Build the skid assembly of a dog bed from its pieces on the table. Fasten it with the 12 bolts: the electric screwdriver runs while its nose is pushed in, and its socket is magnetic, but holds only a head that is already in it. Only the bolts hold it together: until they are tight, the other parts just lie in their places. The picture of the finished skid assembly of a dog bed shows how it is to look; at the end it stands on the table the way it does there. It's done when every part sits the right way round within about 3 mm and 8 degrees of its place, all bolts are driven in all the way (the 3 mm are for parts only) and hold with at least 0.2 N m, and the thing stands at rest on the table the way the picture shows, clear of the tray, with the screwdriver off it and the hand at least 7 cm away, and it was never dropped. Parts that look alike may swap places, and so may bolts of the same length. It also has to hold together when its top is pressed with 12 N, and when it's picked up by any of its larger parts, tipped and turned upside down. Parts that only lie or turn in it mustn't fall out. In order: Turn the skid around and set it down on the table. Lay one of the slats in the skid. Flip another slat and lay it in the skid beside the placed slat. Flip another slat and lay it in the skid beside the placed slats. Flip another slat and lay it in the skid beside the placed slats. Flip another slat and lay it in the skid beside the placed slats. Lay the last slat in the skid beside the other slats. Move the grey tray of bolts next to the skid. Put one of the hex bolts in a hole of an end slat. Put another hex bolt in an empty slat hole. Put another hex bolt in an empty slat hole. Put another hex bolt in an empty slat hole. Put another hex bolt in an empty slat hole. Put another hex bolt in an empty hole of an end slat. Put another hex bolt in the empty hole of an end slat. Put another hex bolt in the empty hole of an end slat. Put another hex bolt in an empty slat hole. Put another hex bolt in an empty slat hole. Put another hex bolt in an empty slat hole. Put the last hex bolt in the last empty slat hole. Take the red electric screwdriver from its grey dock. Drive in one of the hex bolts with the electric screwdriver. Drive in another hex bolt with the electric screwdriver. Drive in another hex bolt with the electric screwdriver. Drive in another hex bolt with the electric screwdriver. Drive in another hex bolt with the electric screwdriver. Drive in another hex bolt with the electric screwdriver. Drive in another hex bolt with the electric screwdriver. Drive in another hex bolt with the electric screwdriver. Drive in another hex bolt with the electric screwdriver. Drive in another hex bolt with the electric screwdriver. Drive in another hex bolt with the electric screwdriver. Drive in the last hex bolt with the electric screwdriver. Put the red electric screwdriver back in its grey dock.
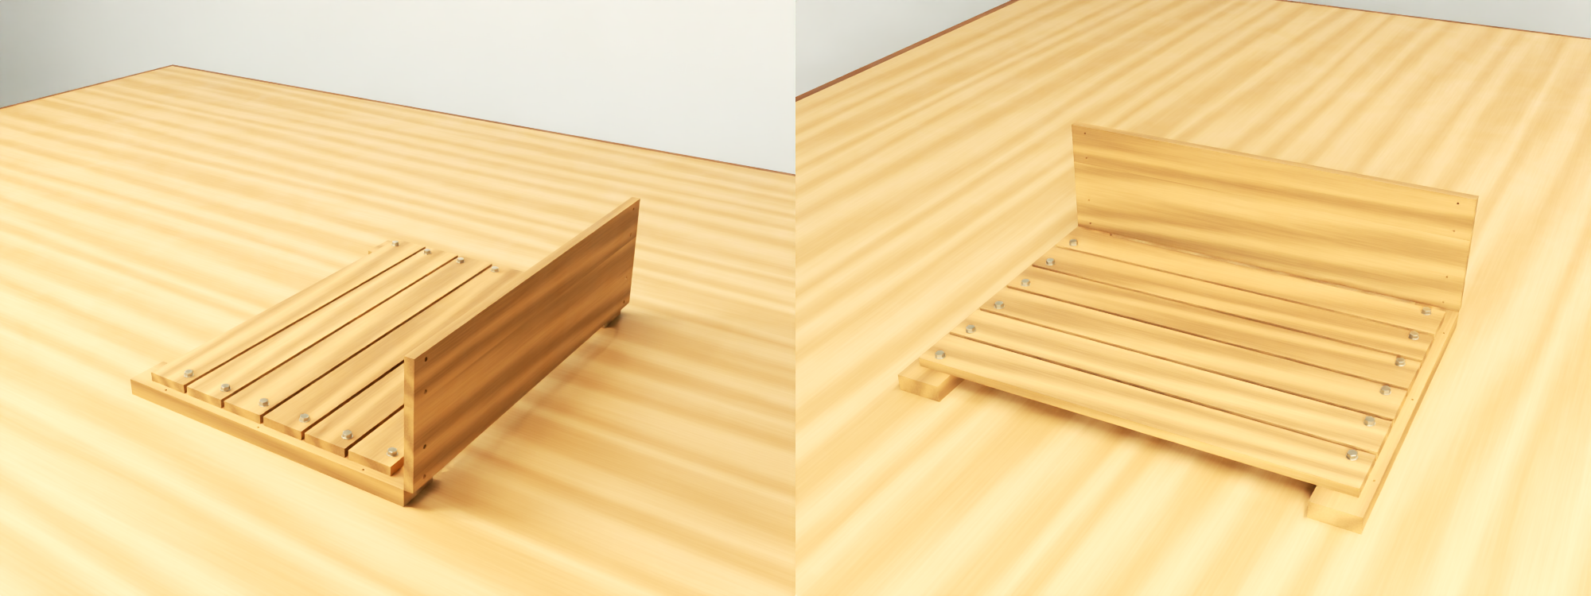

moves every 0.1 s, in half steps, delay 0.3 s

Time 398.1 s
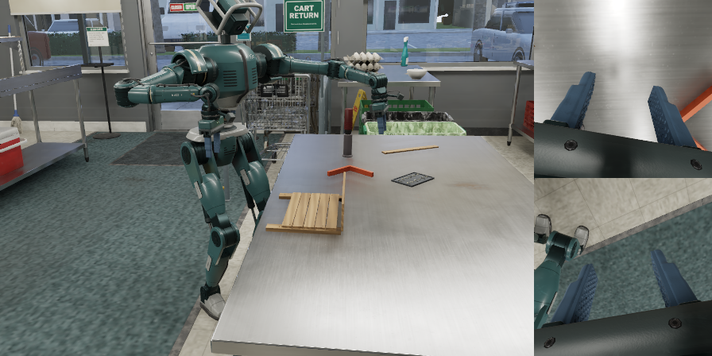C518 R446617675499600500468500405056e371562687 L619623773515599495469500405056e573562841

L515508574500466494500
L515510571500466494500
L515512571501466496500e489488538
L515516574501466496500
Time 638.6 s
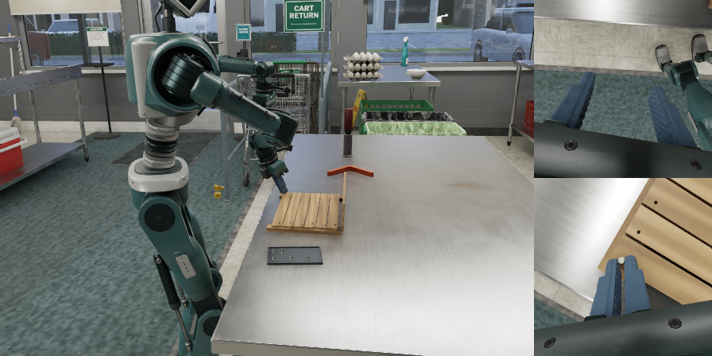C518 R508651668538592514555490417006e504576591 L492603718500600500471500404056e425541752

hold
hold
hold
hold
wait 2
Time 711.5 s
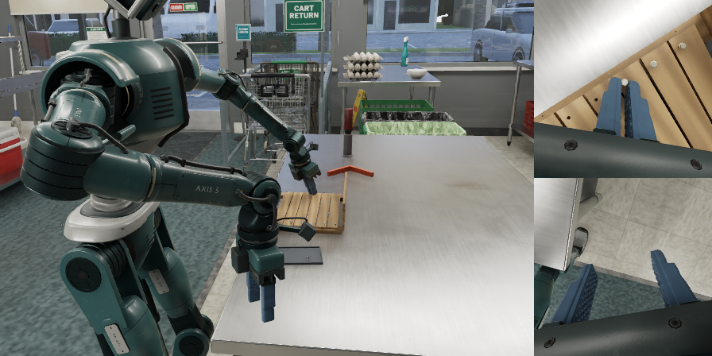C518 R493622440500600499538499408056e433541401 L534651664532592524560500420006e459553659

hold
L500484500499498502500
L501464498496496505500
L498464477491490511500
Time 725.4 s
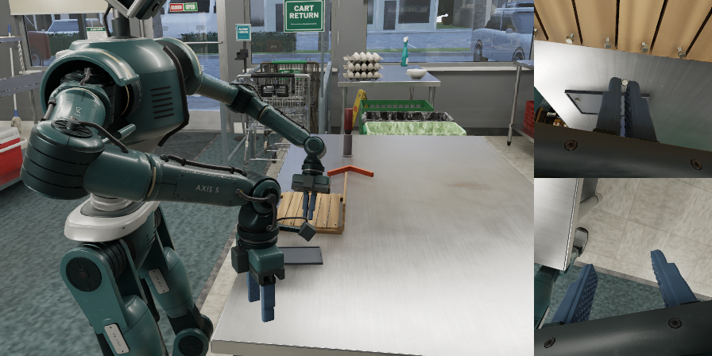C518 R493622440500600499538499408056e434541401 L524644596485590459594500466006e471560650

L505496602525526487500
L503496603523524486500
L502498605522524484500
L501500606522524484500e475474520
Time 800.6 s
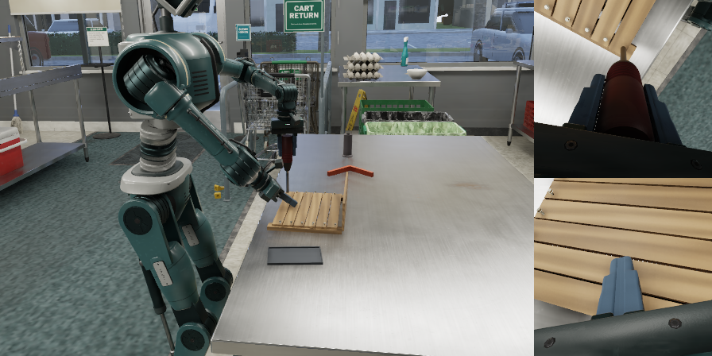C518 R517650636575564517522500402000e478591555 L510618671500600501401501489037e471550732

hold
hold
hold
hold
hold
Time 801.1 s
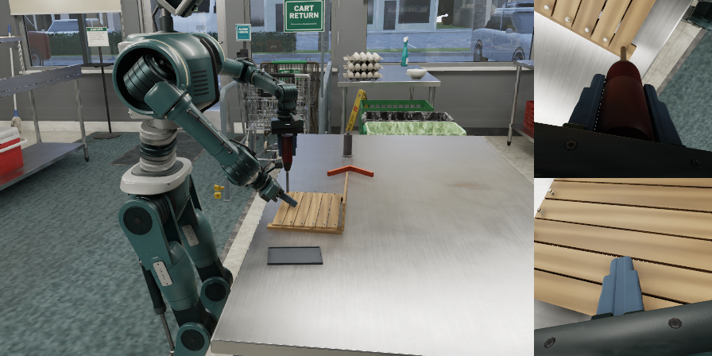C518 R517650636575564517522500402000e478591555 L510618671500600501401501489037e471550732

hold
hold
hold
hold
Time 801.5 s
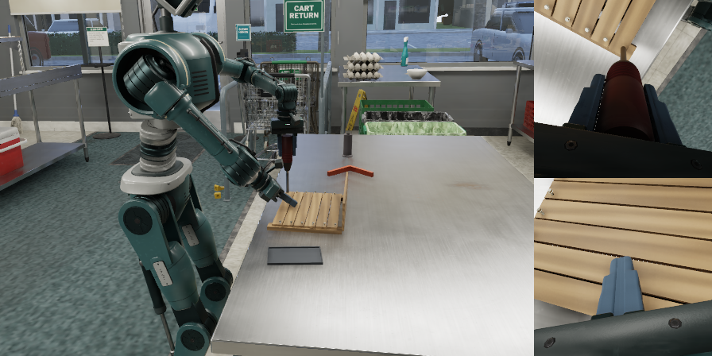C518 R517650636575564517522500402000e478591555 L510618671500600501401501490037e471550732

hold
hold
L500498500
L502482501
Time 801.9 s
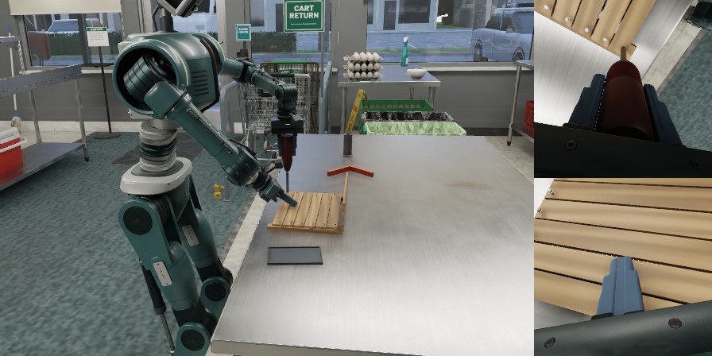C518 R517650636575564517522500402000e478591555 L510618671500600501401501490037e471550732

L514476499
L532472496
L539484494
L536500494
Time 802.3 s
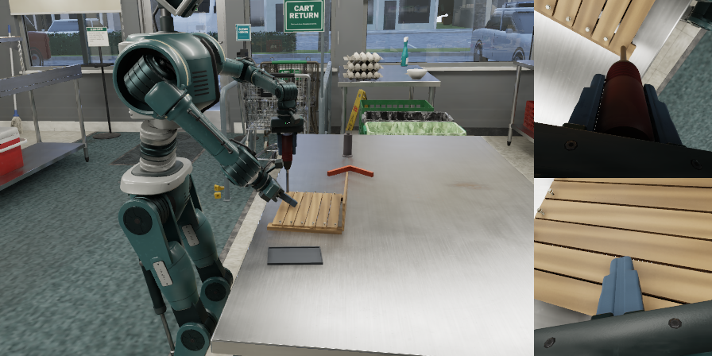C518 R517650636575564517522500402000e478592555 L511615671500600501401501490037e472549732

L524506497
hold
hold
hold
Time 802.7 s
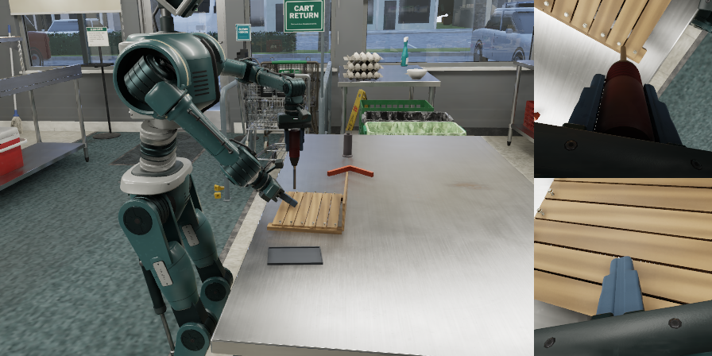C518 R517650636575564517522500402000e478591555 L518613670500600501401500490037e476551730

hold
hold
hold
hold
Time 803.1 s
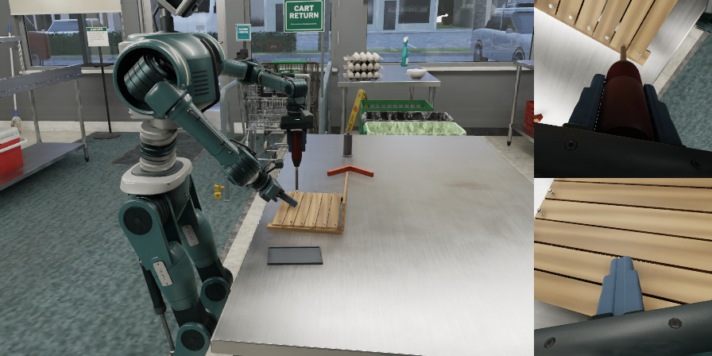C518 R517650636575564517522500402000e478591555 L519614670501600501401501490037e476551730

hold
hold
hold
hold
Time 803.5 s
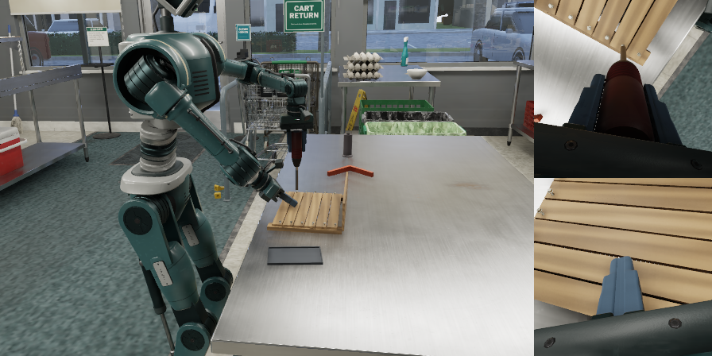C518 R517650636575564517522500402000e478591555 L519614670501600501401501490037e476551730

hold
hold
hold
hold
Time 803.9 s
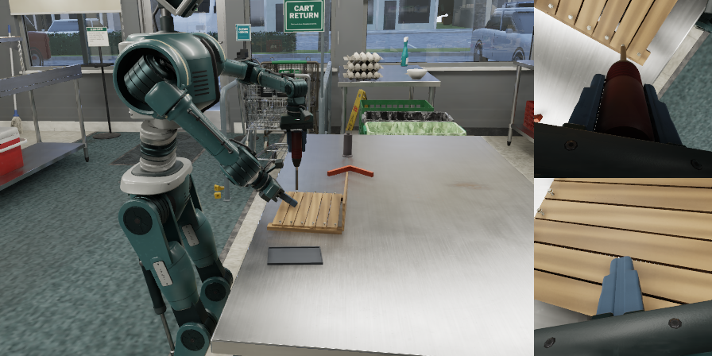C518 R517650636575564517522500402000e478591555 L519614670501600501401501490037e476551730

hold
L501498498
L501500496
L501502496
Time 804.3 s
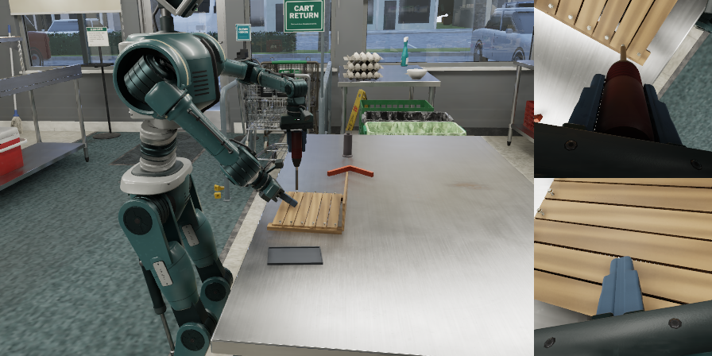C518 R517650636575564517522500402000e478591555 L519614670501600501401501490037e476551730

hold
L500502500
L500504500
L502504501
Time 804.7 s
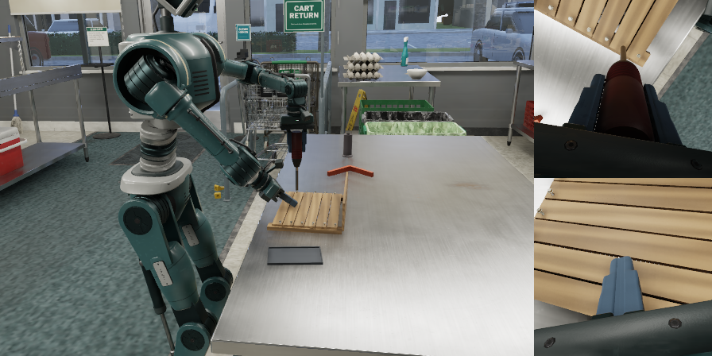C518 R517650636575564517522500402000e478591555 L519614669500600501401501490037e476551729

L503504500
L503506500
L503508500
L502512501
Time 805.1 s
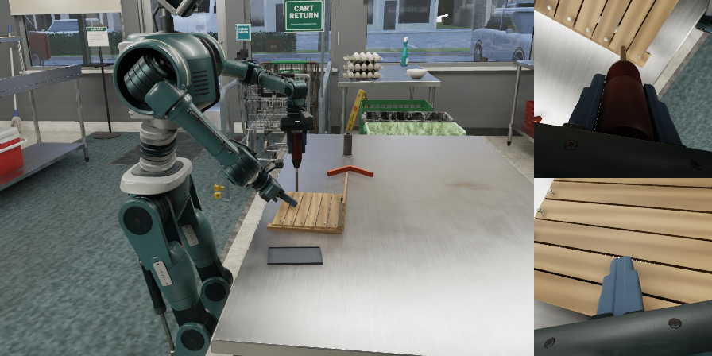C518 R517650636575564517522500402000e478591555 L519615669500600501401500490037e477552729

L502514501
L499514502
L500514500
hold
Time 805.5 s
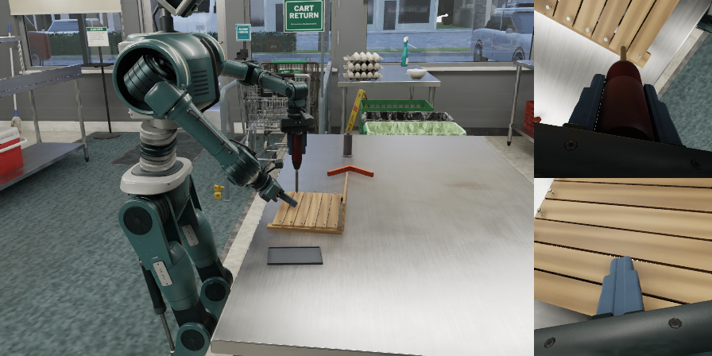C518 R517650636575564517522500402000e478591555 L519616669500600501401500490037e477552729

hold
hold
hold
L500514503
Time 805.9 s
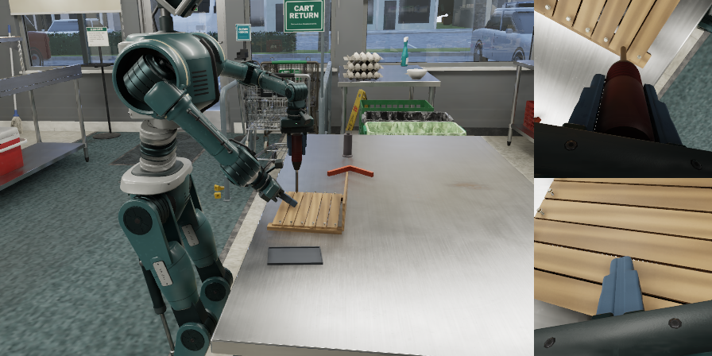C518 R517650636575564517522500402000e478591555 L519617669500600502401500490037e477552729

hold
hold
hold
hold
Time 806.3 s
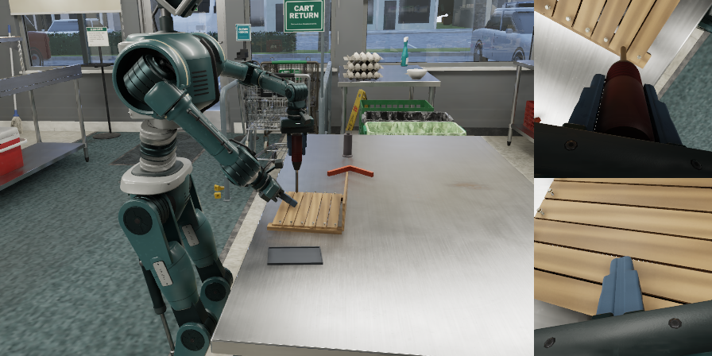C518 R517650636575564517522500402000e478591555 L519617669500600501401500490037e476552729

hold
hold
hold
L500512500
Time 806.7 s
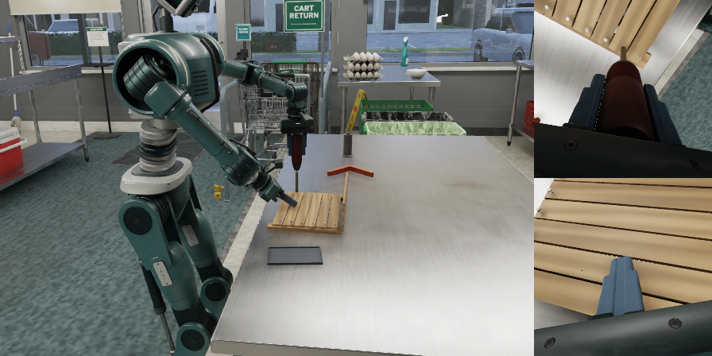C518 R517650636575564517522500402000e478591555 L519617669500600501401500490037e476552729

L500514500
hold
hold
hold
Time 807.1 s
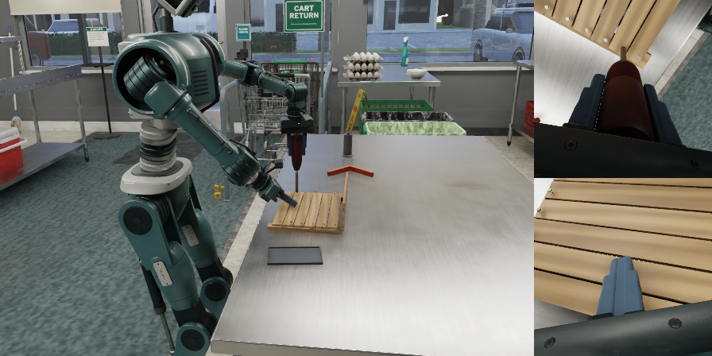C518 R517650636575564517522500402000e478591555 L519617669500600501401500490037e477552729

hold
hold
hold
hold
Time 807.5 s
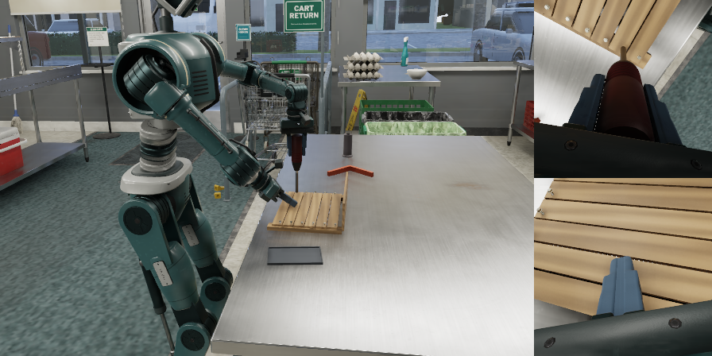C518 R517650636575564517522500402000e478591555 L519617669500600501401500490037e477553729

hold
hold
hold
hold
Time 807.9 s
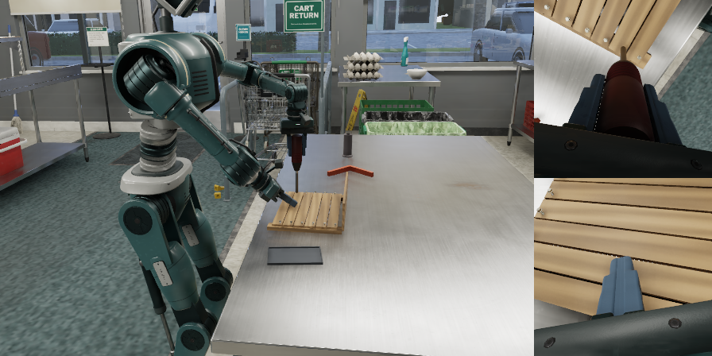C518 R517650636575564517522500402000e478591555 L519617669500600501401500490037e477553729

L502512501
hold
hold
hold
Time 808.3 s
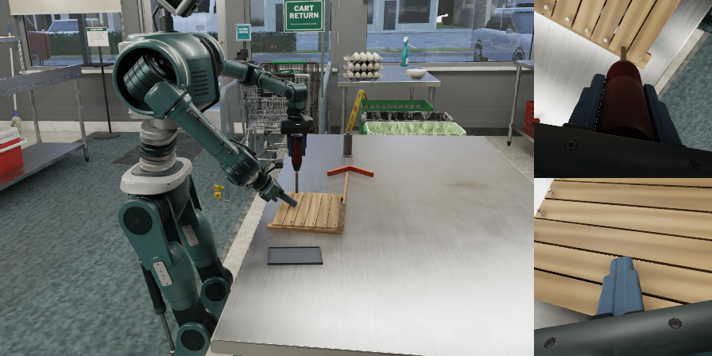C518 R517650636575564517522500402000e478591555 L519618669500600501401500490037e477553729

hold
L500512500
hold
hold
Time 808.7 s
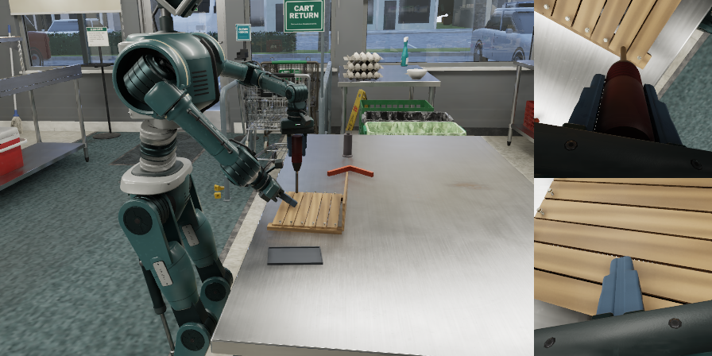C518 R517650636575564517522500402000e478591555 L519618669500600501401500489037e477553729

hold
hold
hold
hold
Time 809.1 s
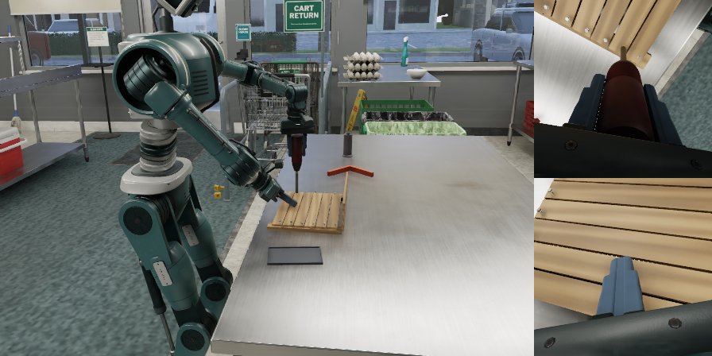C518 R517650636575564517522500402000e478591555 L519618669500600501401500490037e477553729

hold
hold
hold
hold
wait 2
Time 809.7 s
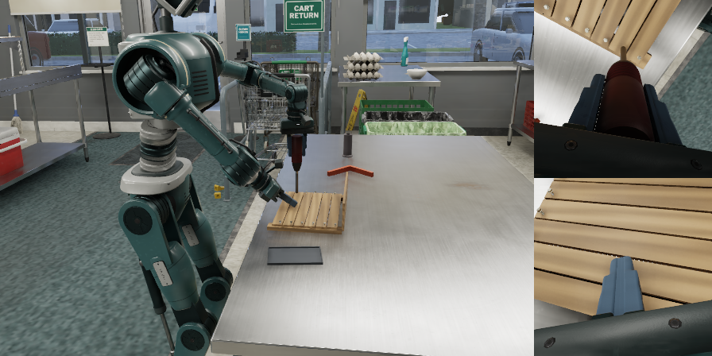C518 R517650636575564517522500402000e478591555 L519618669500600501401500490037e477553729

hold
hold
hold
hold
hold
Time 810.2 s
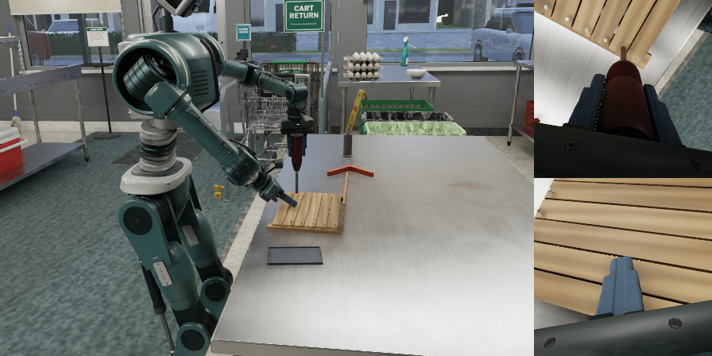C518 R517650636575564517522500402000e478591555 L519618669500600501401500490037e477553729

hold
hold
hold
hold
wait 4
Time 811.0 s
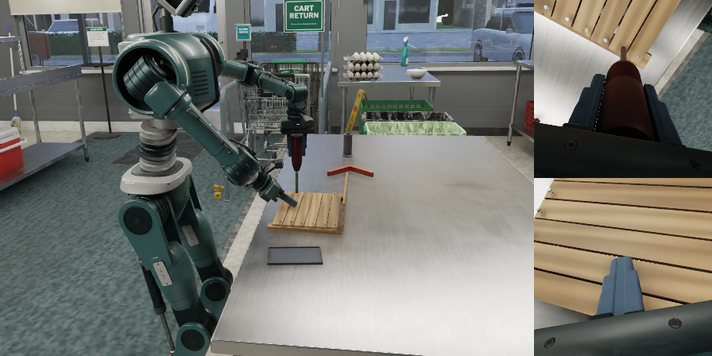C518 R517650636575564517522500402000e478591555 L519618669500600501401500490037e477553729

hold
hold
hold
hold
hold
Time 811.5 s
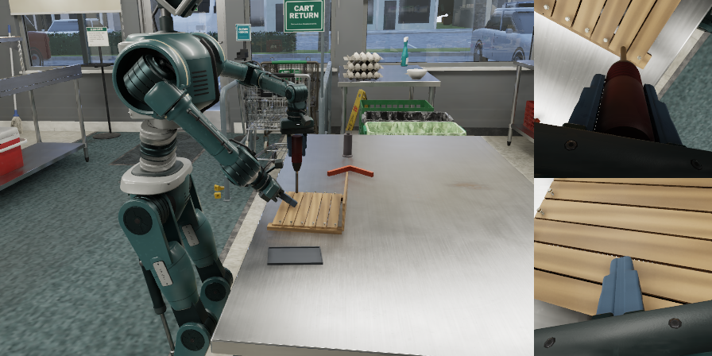C518 R517650636575564517522500402000e478591555 L519618669500600501401500490037e477553729

hold
hold
hold
hold
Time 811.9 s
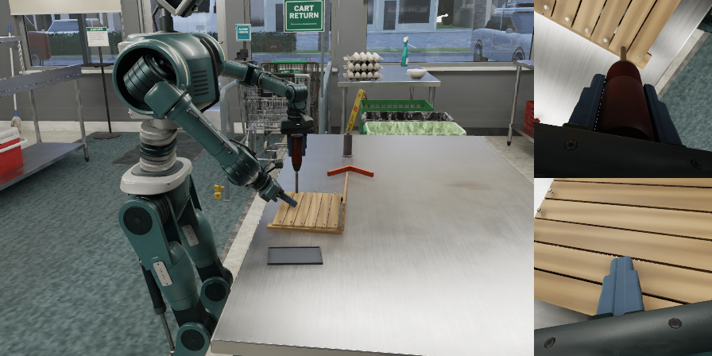C518 R517650636575564517522500402000e478591555 L519618669500600501401500490037e477553729

hold
hold
hold
hold
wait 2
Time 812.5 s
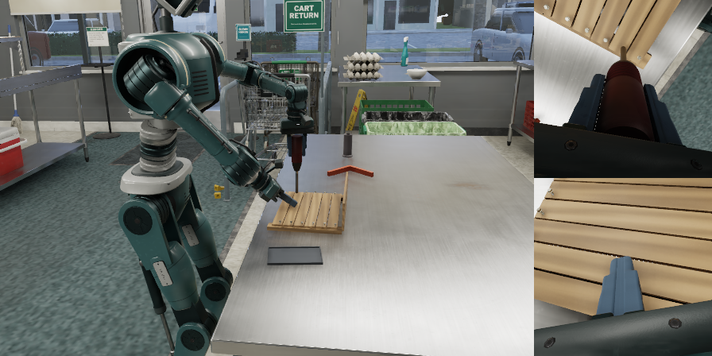C518 R517650636575564517522500402000e478591555 L519618669500600501401500490037e477553729

hold
hold
hold
hold
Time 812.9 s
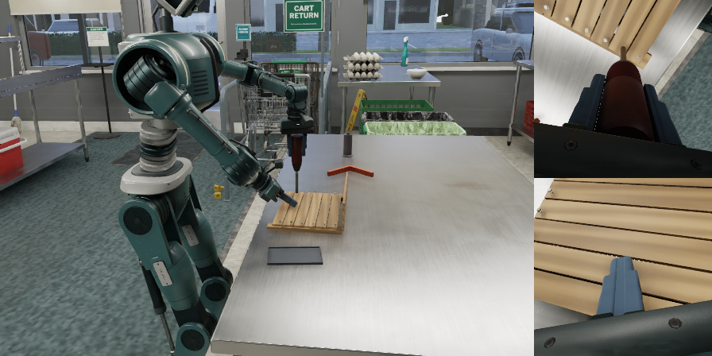C518 R517650636575564517522500402000e478591555 L519618669500600501401500490037e477553729

hold
hold
hold
hold
hold
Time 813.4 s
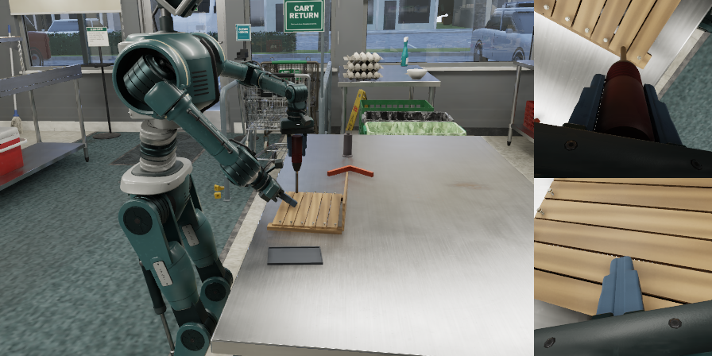C518 R517650636575564517522500402000e478591555 L519618669500600501401500490037e477553729

hold
hold
hold
hold
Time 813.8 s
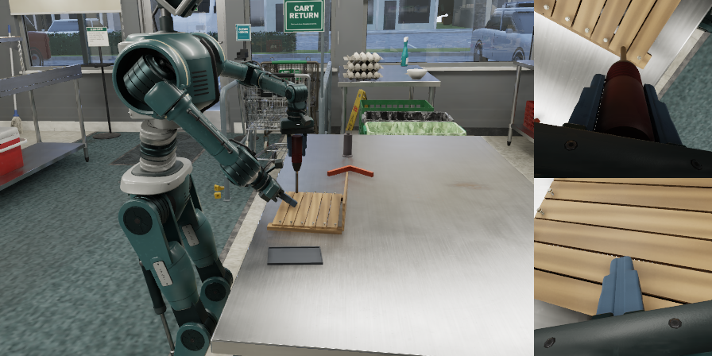C518 R517650636575564517522500402000e478591555 L519618669500600501401500490037e477553729

hold
hold
hold
hold
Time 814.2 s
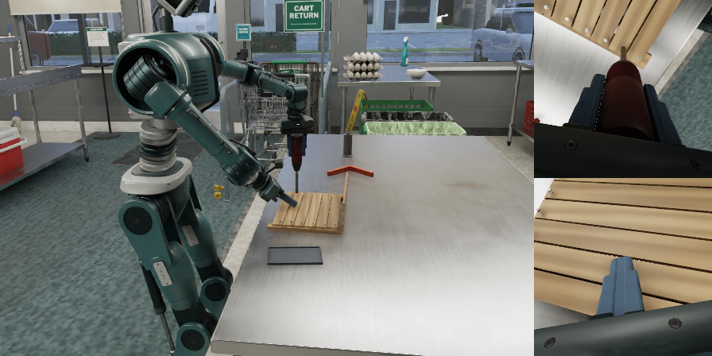C518 R517650636575564517522500402000e478591555 L519618669500600501401500490037e477553729

L500506500
L500490500e500488503
L506476500
L523474498
L535480496
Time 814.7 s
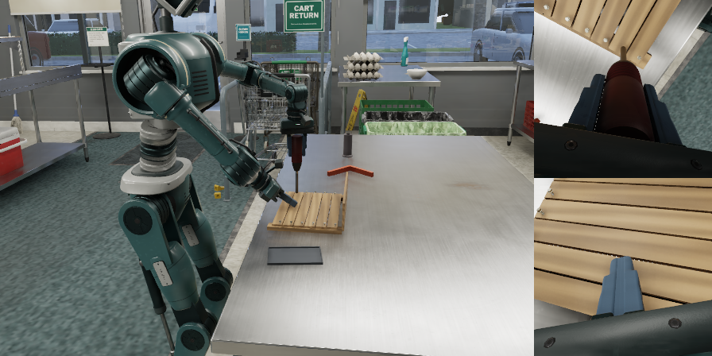C518 R517650636575564517522500402000e478591555 L519617669500600501401500490037e477552729

L536494494
L527504497
L514504499
hold
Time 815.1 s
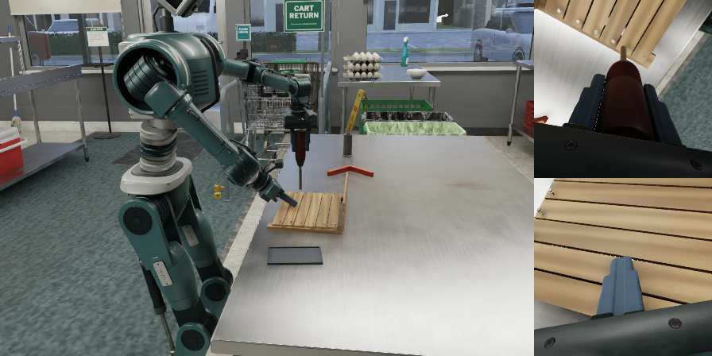C518 R517650636575564517522500402000e478591555 L524613668500600501401500490037e480552727

hold
hold
hold
hold
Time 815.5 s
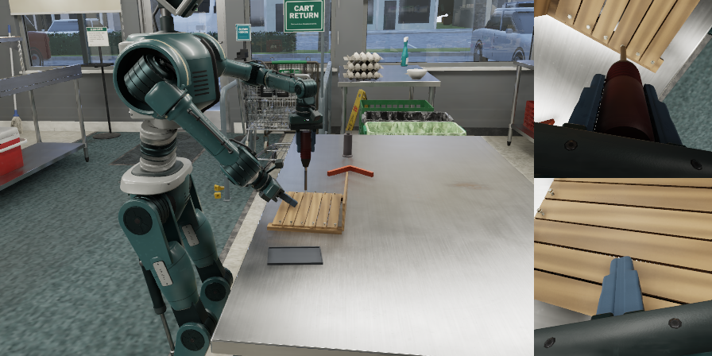C518 R517650636575564517522500402000e478591555 L527614668500600501401501490037e481552726

hold
hold
hold
hold
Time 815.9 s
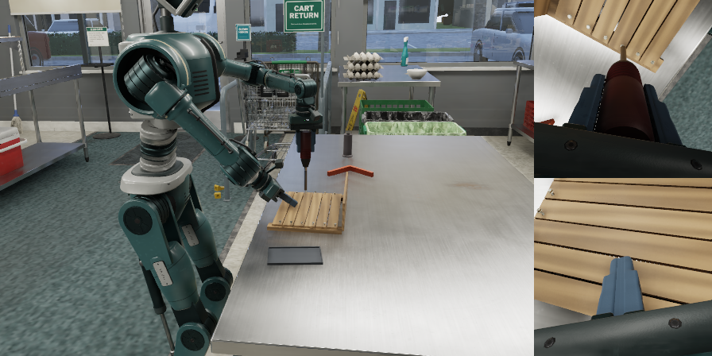C518 R517650636575564517522500402000e478591555 L526614668501600501401501490037e481552726

hold
hold
hold
hold
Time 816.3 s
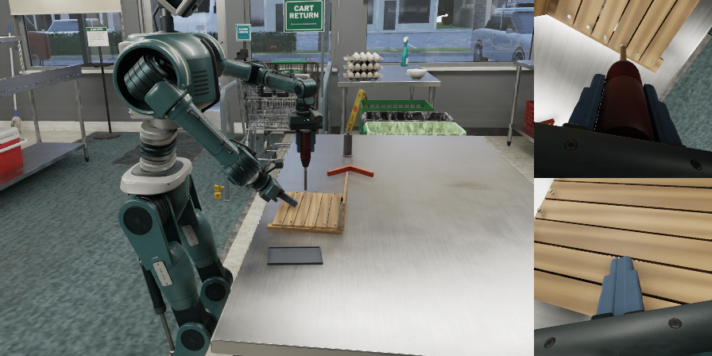C518 R517650636575564517522500402000e478591555 L526614668501600501401501490037e481552726

hold
hold
L503498500
L504500498
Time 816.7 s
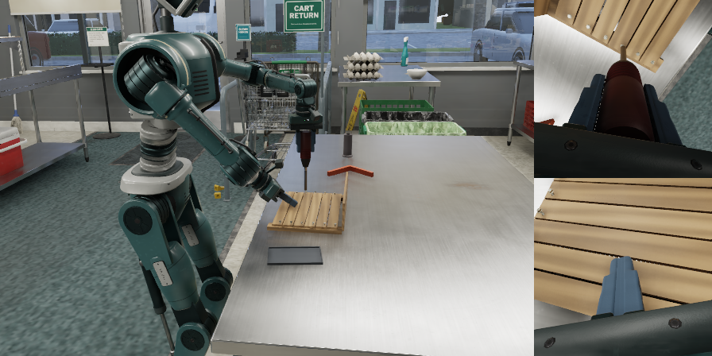C518 R517650636575564517522500402000e478591555 L526614668501600501401501490037e481552726

L504502498
L503504500
L502504501
L500504500
L500502500
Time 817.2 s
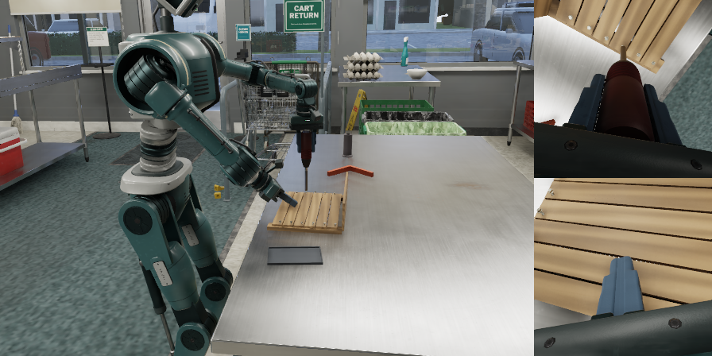C518 R517650636575564517522500402000e478591555 L527614668501600501401501490037e481553726

L500504500
L499508502
L499512502
L500514503
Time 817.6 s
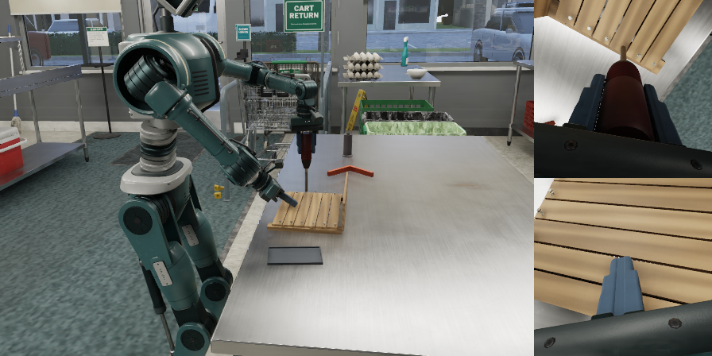C518 R517650636575564517522500402000e478591555 L527615668501600501401501490037e481553726

L500516500
L500514500
L502514501
hold
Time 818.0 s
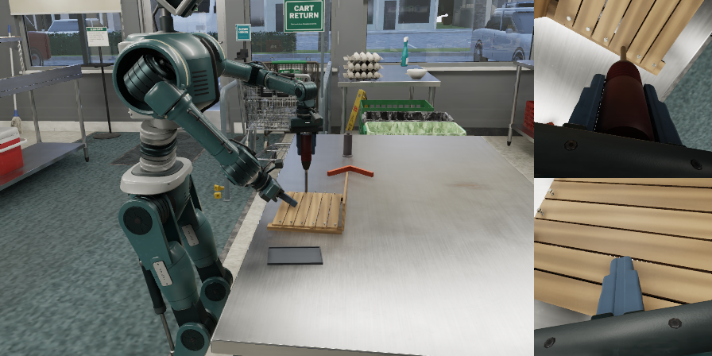C518 R517650636575564517522500402000e478591555 L527616668501600500401501490037e481553726

hold
hold
hold
hold
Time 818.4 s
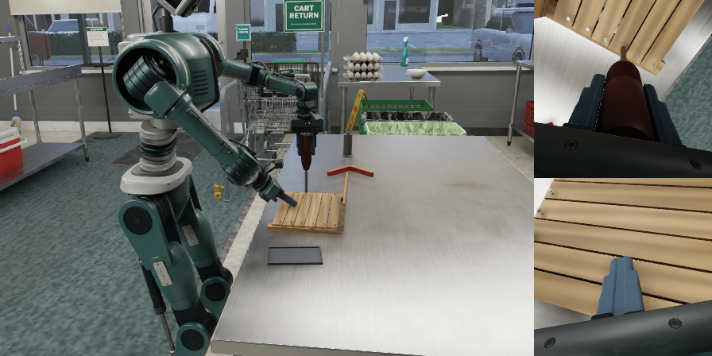C518 R517650636575564517522500402000e478591555 L527617668500600501401500490037e482553725

hold
hold
hold
hold
